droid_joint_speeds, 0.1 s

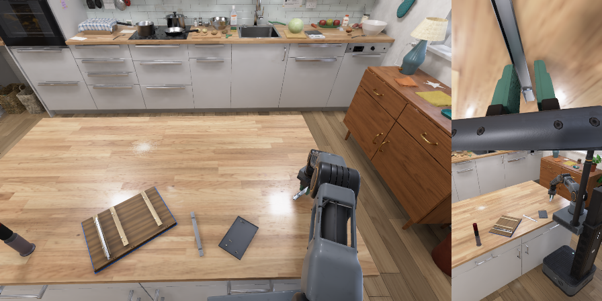R joints 24 76 52 0 52 33, 605 -243 28, -1 0 -100, -84 -54 0, 21. Torso joints 555. Base. Camera 23 161 829, 73 -5 -68, -7 -100 0

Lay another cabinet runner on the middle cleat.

[0.01, 0.04, -0.03, 0.00, -0.01, -0.01, 0.78, 0.000, 0.000, 0.000, 0.00]
